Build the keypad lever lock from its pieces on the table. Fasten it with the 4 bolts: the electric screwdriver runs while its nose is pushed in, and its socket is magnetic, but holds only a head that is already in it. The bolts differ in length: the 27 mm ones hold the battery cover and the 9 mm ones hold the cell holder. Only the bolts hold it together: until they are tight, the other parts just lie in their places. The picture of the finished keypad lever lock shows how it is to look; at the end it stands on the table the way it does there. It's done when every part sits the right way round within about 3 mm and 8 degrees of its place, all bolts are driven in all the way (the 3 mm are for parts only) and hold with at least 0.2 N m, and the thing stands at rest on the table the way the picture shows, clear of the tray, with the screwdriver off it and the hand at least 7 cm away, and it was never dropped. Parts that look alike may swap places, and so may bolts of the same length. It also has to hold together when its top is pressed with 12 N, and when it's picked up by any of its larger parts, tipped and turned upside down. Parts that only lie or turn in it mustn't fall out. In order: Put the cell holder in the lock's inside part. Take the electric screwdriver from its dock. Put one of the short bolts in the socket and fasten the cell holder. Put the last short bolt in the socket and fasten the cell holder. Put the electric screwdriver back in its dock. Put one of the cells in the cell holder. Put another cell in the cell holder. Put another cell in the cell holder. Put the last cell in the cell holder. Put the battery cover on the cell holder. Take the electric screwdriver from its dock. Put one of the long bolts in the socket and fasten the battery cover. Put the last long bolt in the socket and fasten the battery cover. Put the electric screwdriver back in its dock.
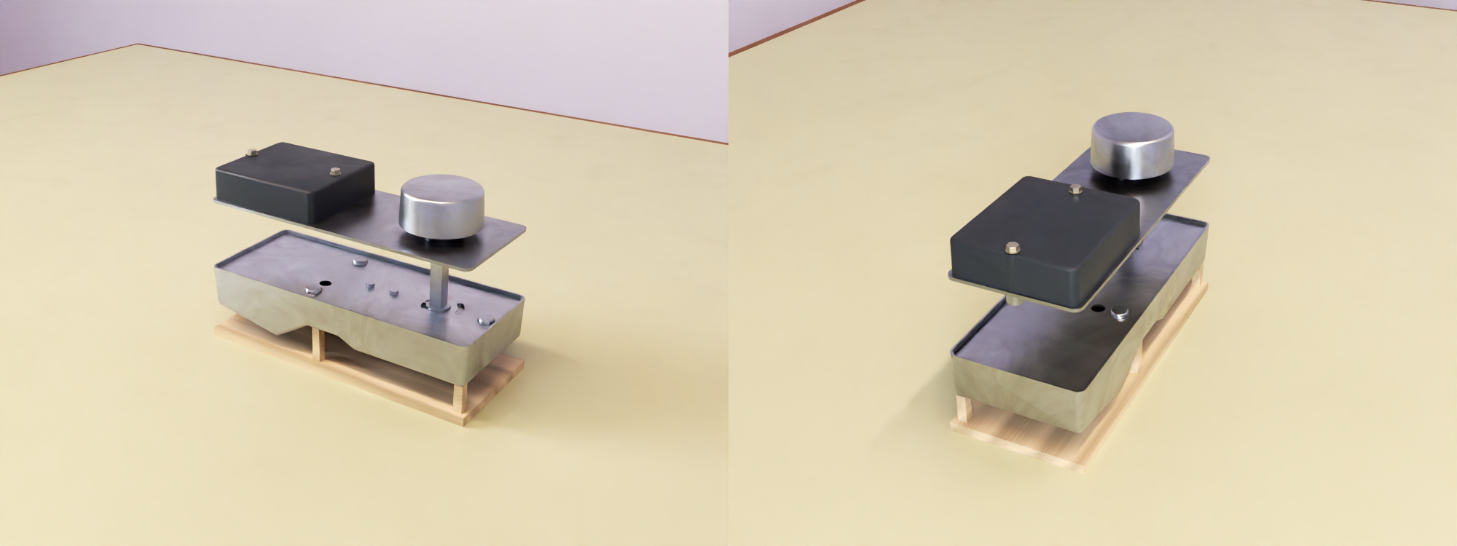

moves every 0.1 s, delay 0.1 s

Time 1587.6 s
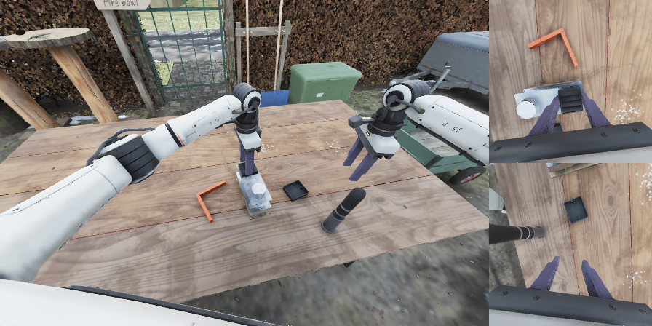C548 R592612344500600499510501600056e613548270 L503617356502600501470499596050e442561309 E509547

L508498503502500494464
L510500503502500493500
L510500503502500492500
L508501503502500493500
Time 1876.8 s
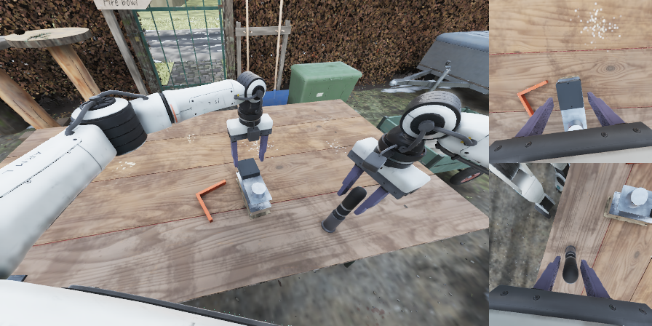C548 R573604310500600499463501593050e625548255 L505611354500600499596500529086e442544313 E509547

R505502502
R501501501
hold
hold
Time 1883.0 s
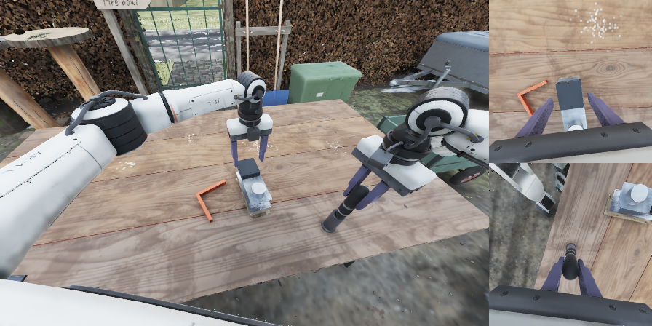C548 R574600311500600498463502593033e625547255 L505611354500600499596500529086e442544313 E509547

R500465500
R500462501e499479504
R499461501e499471504 Le500500500
R497461502e498468504
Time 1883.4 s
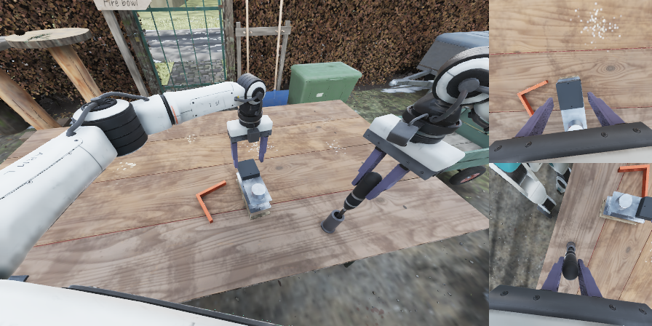C548 R574584311500600498463502593033e625539257 L505613354500600499596500529086e442545313 E509547

R496463503e495471505
R495466505e494473505
R495476504e495479503
R497485503
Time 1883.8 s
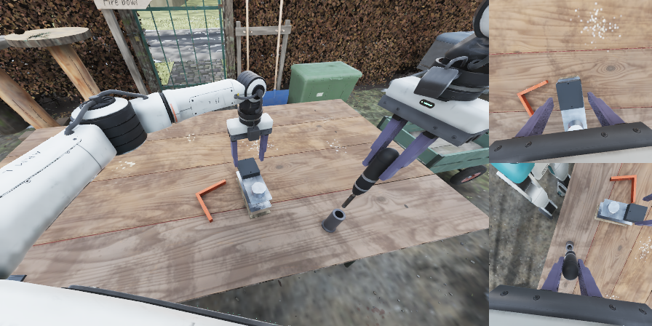C547 R572568313500600499463501593033e622524259 L505609355500600499596500530086e442542313 E509547

R499492501
Re500495499
hold
hold
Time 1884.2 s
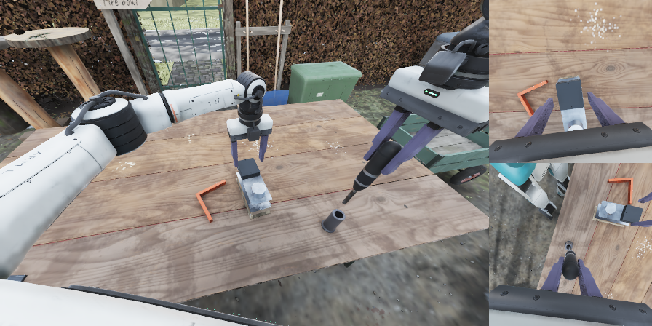C548 R572568313500600499463501593033e622524259 L505611354500600499596500529086e442544313 E509547

hold
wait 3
B500500501
R497499502 L497500500500499500500 B500500509
R492499506500498500500 L489500500500497500500 B500500523
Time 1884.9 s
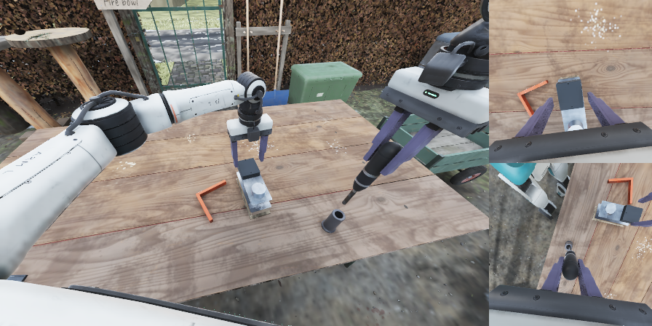C548 R570569315500600499461501592033e621524260 L502611354500600499595500532086e441544312 E509547

R484498511500495500500 L477500501500496500500 B500500539
R478498515500494499500 L470500501500495500500 B500500553
R477499514501494499500 L470500499500494500500 B500500562
R482499511501495500500 L476500498500495500500 B500500566
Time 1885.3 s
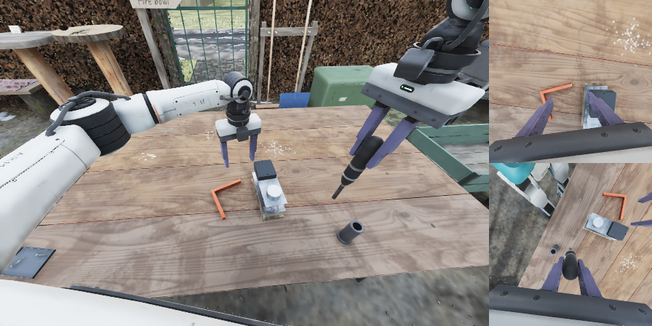C547 R554564320501600499448501586033e612518268 L481607350500600500589500545086e425539305 E509547

R489499506 L485500499500497500500 B500500566
R495499502500499500500 B500500561
R503499498500500500500 L503499500 B500500552
R510498494500502500500 L512499500500502500500 B500500540
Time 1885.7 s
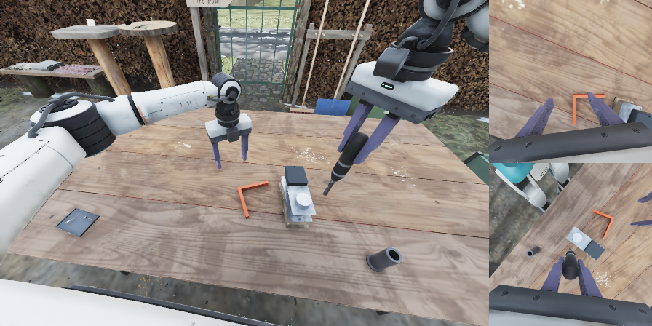C547 R557567320501600499450502587033e612521271 L485610352500600500590500543086e424543307 E509547

R516498490500504501500 L521499500500504500500 B500500525
R521499487500506501500 L528500500500506501500
R522500485500506500500 L530500500500506501500
R518499487500505500500 L525499499500505500500
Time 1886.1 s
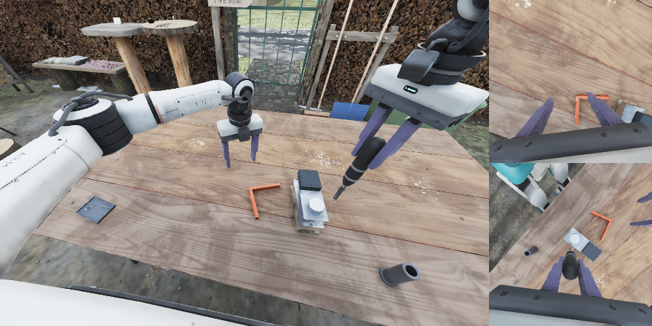C547 R568572315500600499462501592033e617527262 L500614355500600499595501531086e435547313 E509547

R509498492 L513500499
L504500500
hold
hold
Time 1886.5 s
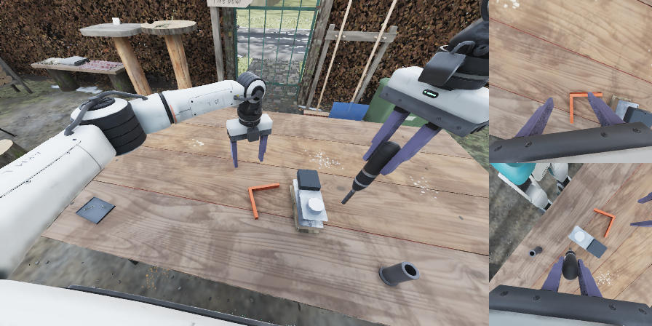C547 R568571314500600499463501593033e618527260 L501614355500600499595500530086e438547313 E509547

R501499500500501500500
L500500500500501500500
hold
L500500500500500500500
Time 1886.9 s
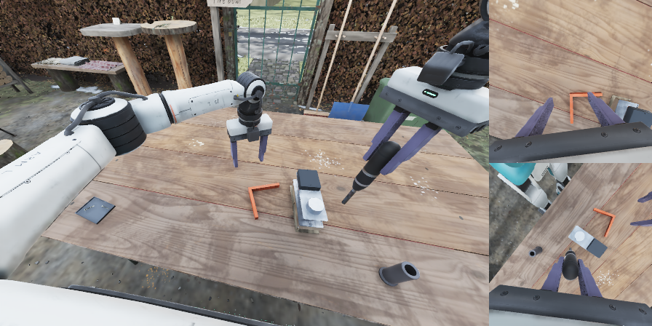C547 R568571314500600499463501593033e618527260 L501614355500600499595500530086e438547313 E509547

hold
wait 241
L497498499500499500500
L493496498500498500460
L483495496500495500460
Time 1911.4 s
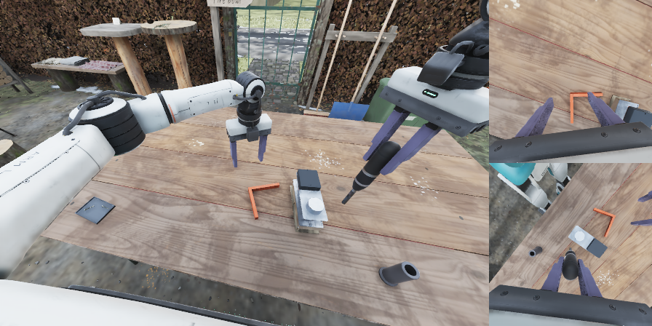C547 R568571314500600499463501593033e618527260 L500613355500600500595500531086e436546313 E509547

L472495494499493500460
L462496493499490499460
L457497492499488499460
L454500491499486500468
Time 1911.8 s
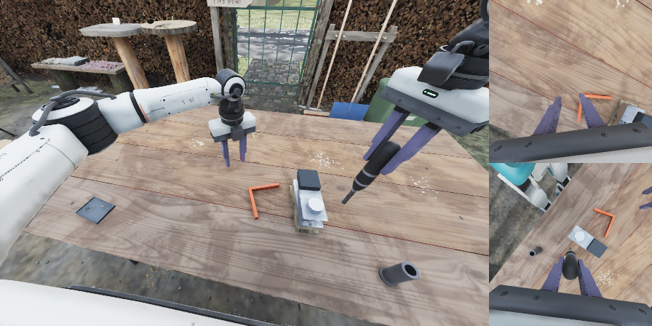C547 R568571314500600499463501593033e618527260 L481611351501600499588499547029e419546312 E509547

L453503491498484500500
L452505491498483499500
L452504491498482499500
L452504489498481500500
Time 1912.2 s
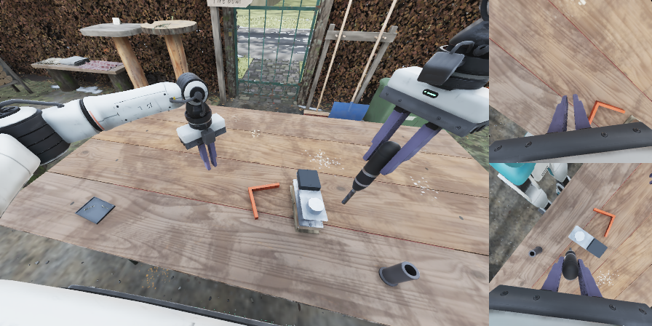C547 R568571314500600499463501593033e618527260 L460613348503600498572499570014e400548304 E509547

L451504487499480500500
L451506488499479499500
L451507492498479499500
L451506494498479499500
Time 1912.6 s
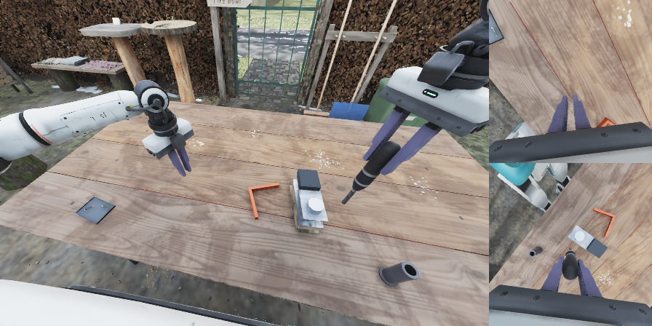C547 R568571314500600499463501593033e618527260 L441616344505600498549499587014e383548292 E509547

L451505493499478499500
L452505492499478499500
L454507490499478499500
L454508492500478499500
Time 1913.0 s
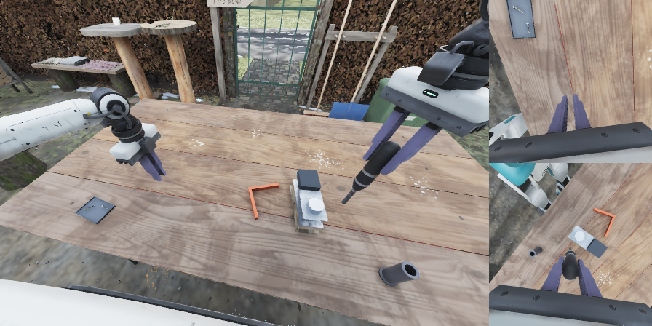C547 R568571314500600499463501593033e618527260 L419618341508600499517500599014e372547279 E509547

L452508494500478499500
L451509494500479498500
L452512492500479499500
L452512491500480499500
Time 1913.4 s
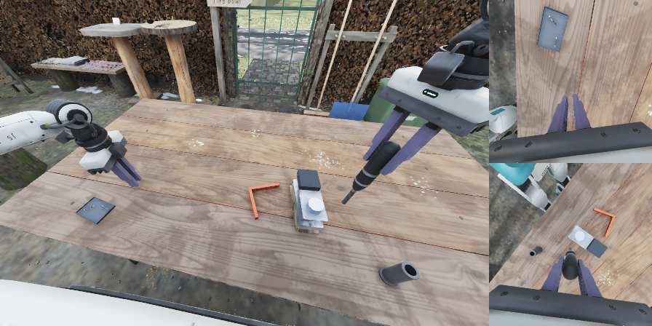C547 R568571314500600499463501593033e618527260 L395623337510599502480500598014e365545266 E509547

L452511491500480499500
L451510491500481499500
L450511491501482499500
L452512492501484499500
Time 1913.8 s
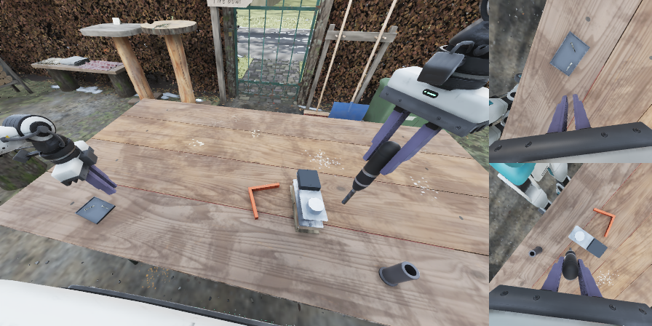C547 R568571314500600499463501593033e618527260 L375628334511599506455500590014e361543257 E509547

L453513492500485500500
L455516492500486500500
L459518494501488500500
L467519496501491500500
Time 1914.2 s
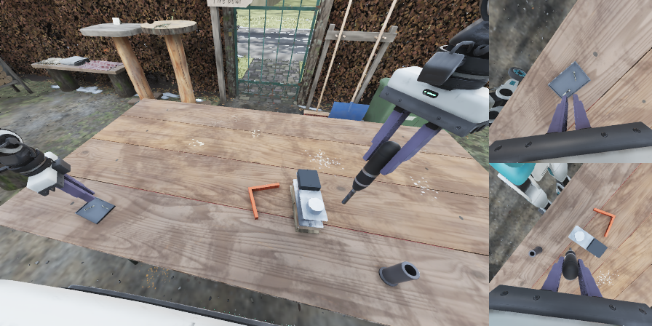C547 R568571314500600499463501593033e618527260 L355635330511599508437500578014e361543255 E509547

L477519497501494500500
L487517498500497501500
L495513498500499501500
L500509500
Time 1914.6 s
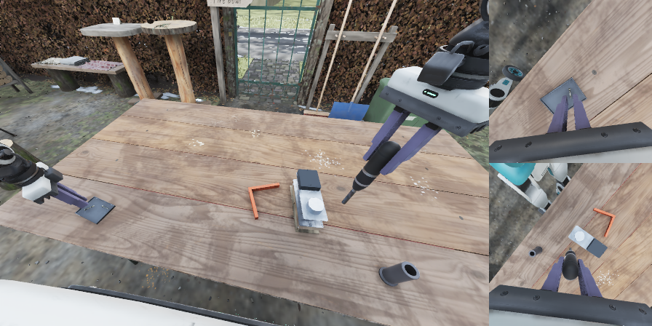C547 R568571314500600499463501593033e618527260 L349642329510599509433500574014e362545257 E509547

L500506500
hold
hold
hold
hold
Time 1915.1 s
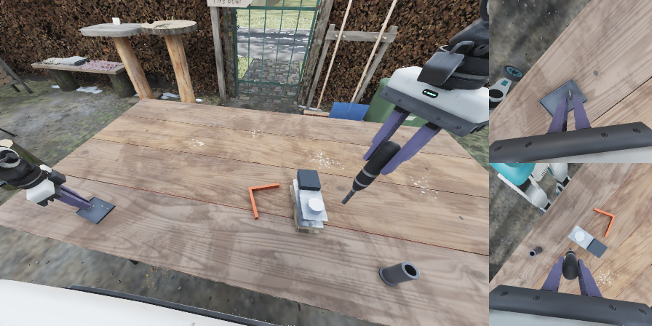C547 R568571314500600499463501593033e618527260 L349643329510599510433500574014e362545258 E509547

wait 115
L500501500500500500496
L500502500
L500503500500501500500
L501505500500502500500
L501506499500502500500
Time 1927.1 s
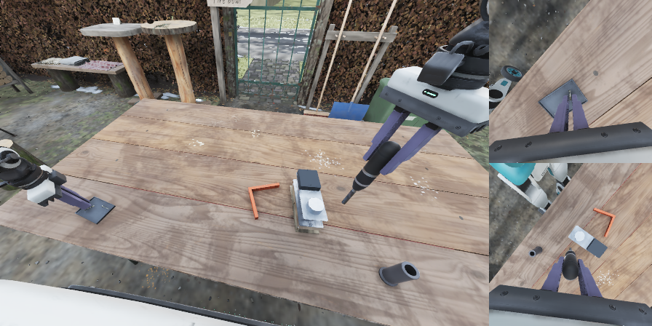C547 R568571314500600499463501593033e618527260 L349645330510599509434500575009e362546258 E509547

L501505499500502500500
L501504500500502500500
L500504500
L500505500
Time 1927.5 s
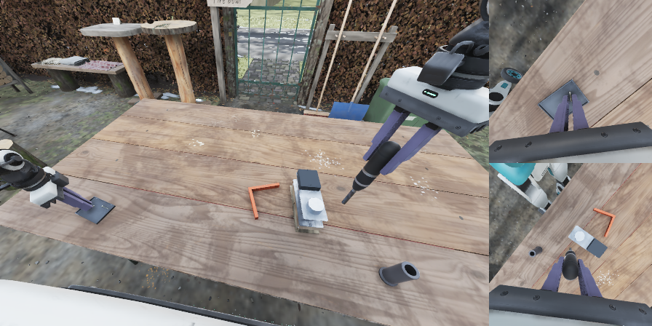C547 R568571314500600499463501593033e618527260 L349647329510599509436500577009e362547259 E509547

L500505500
L500504500
L499503500
L500503501
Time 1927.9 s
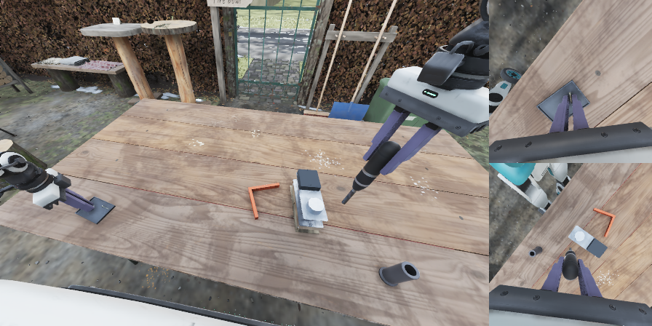C547 R568571314500600499463501593033e618527260 L349648329511599509436500577009e362548260 E509547

L500500500
hold
hold
hold
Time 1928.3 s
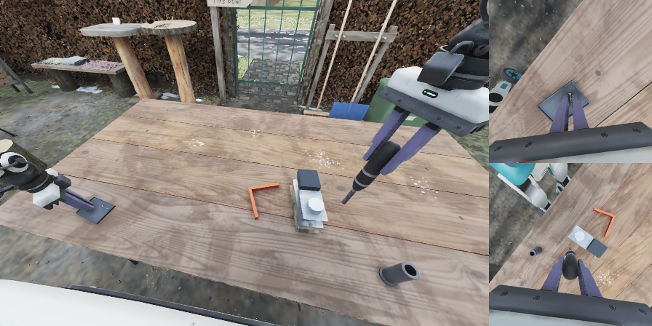C547 R568571314500600499463501593033e618527260 L349648329510599509436500577009e362547260 E509547

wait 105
L500500500500500500497
hold
hold
hold
L500500501500501499497
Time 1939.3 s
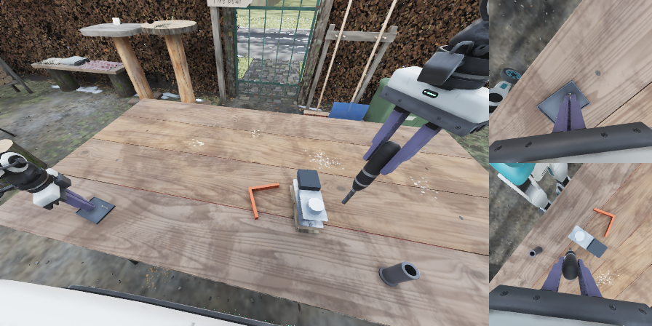C547 R568571314500600499463501593033e618527260 L349648329511599509436500577002e362547260 E509547

hold
L500500500500500500500
L500500499500499500504
hold
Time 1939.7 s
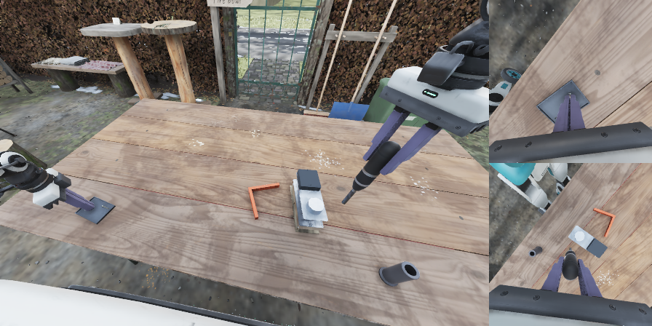C547 R568571314500600499463501593033e618527260 L349648329511599509436500577002e363548260 E509547

L499500500500500500500
hold
hold
hold
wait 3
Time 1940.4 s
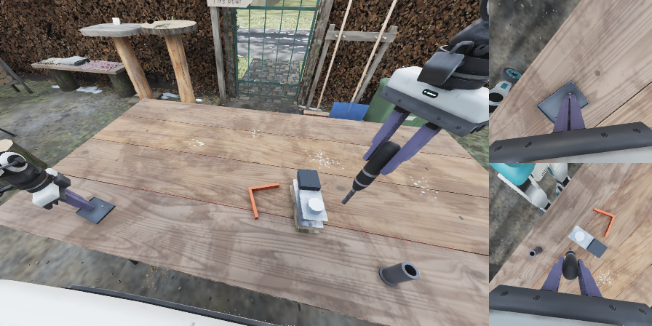C547 R568571314500600499463501593033e618527260 L349648330511599509436500577002e363548260 E509547

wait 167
R498497500
R496494499 L500498500
R489491498e496487502 L502494500500501500500
R479488497500501500500e491477504 L505488500500504500500
R469486496e486476509 L513484499500508499500
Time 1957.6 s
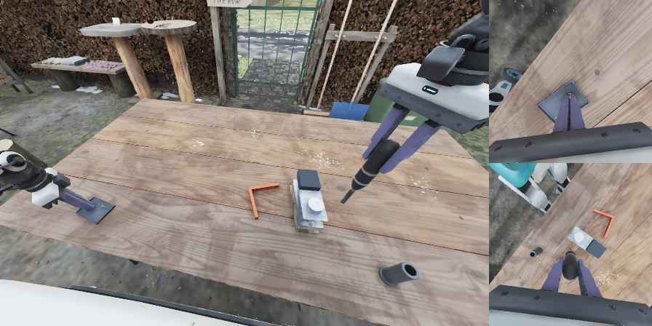C547 R563568313500600499464501593033e616522261 L350646330511599509438500579002e362546259 E509547

R461488495500502500500 L524483498500514497500
R455492495500502500500 L535484497500521495500
R453496495500502500500 L545489496501527494500
R453498494501502500500e473488519 L550493495501531493500
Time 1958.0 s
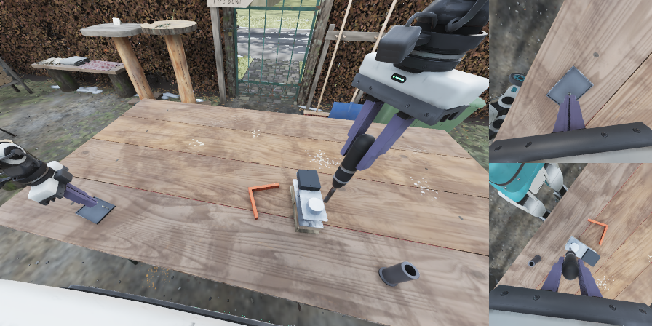C547 R547565311501600498466502594033e606516270 L362640329518598506460502591002e361544256 E509547

R454499494501502500500 L550493494502533492500
R454502494500502501500 L548493494504534490500
R454508495500502501500 L545495494505534489500
R459514495500502500500 L543496495506533489500
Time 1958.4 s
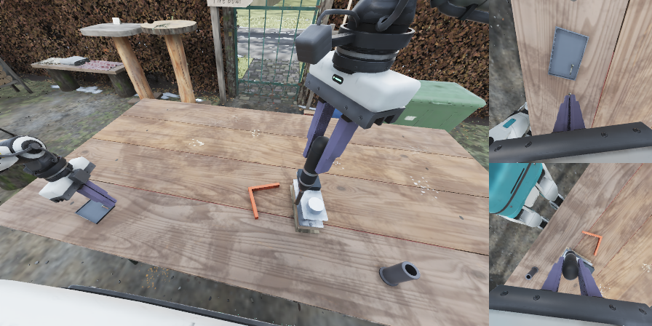C547 R523566309501600499470501595033e592512279 L387636326533594496517498599002e362545258 E509547

R467518496e477500513 L541497495508532489500
R476518497500501501500 L540497495509532488500
R486516498 L539496494510532488500
R494513499 L539497494511531487500
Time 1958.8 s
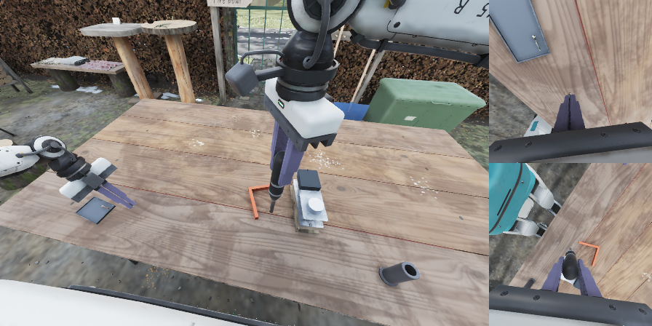C547 R512575307501600499472501596033e585514284 L405635323545588489560479577002e363548261 E509547

R499509499 L538497494512531487500
R501506499 L537497494513530486500
R501503500 L538497495514529485500
R500501501 L537497495515528485500
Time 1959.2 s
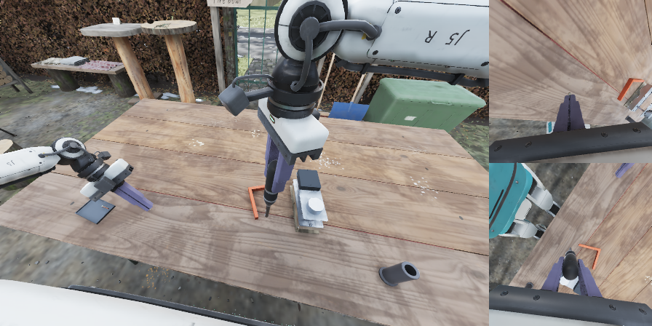C547 R512578307500600499472501596033e585515284 L422633320557580481580452536002e365551265 E509547

L535496496516527484500
L535496496517527483500e507508511
L536496496518526483500
L537497496519524483500
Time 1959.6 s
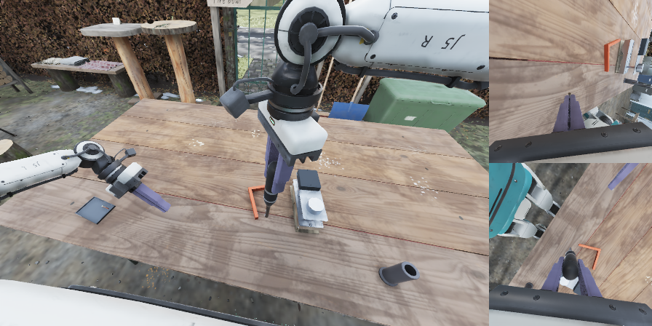C547 R512579307501600499472501596033e585515284 L437632318567570475570430488002e368556270 E509547

L538498496519523482500
L538498497520523482500
R500499500 L538497496521522481500
L539496494522520480500
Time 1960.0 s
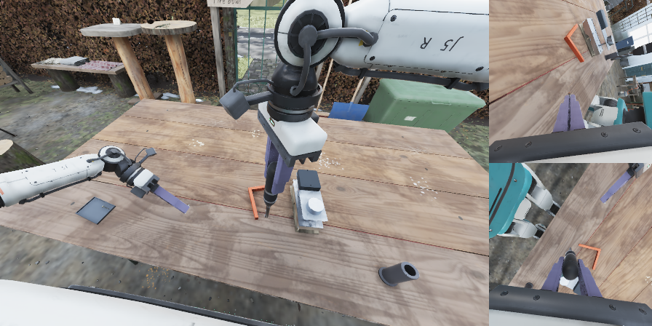C547 R512579307501600499472501596033e585516284 L454632316575558469536424446002e373564275 E509547

L540497494522519480500
L541497495523518480500
L541496495524517480500
L543496493524515480500e517520508
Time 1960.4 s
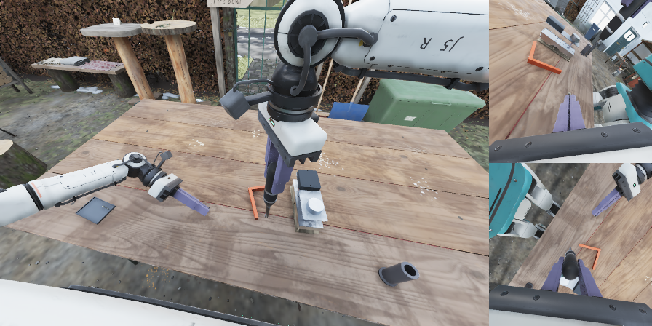C547 R512579307501600499472501596033e585516284 L470631314581547465500440420002e380573278 E509547

L546496492524514479500
L548496491523513480500
L547496490521510482500
L543498490518508484500
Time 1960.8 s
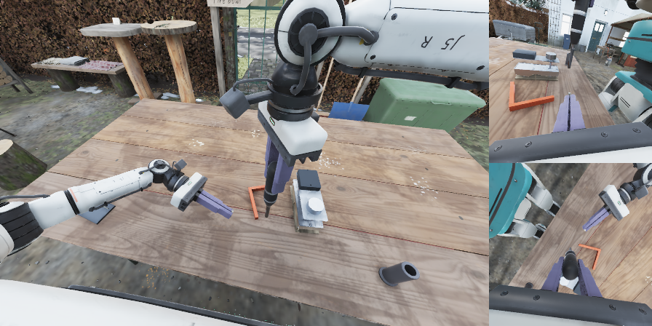C547 R512579307501600499472501596033e585515284 L493629309586532461466481408002e390583281 E509547

L536499493513505488500
L528501494508503493500
L520501494505501497500
L514500494502500499500
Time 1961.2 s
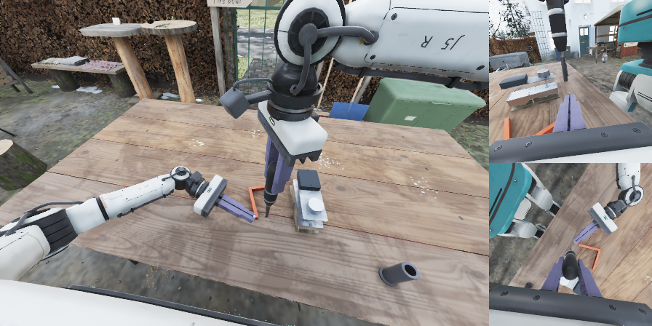C547 R512579307501600499472501596033e585515284 L505629307588526460459499409002e398589282 E509547

L511500495
L509500496
L507499498
hold
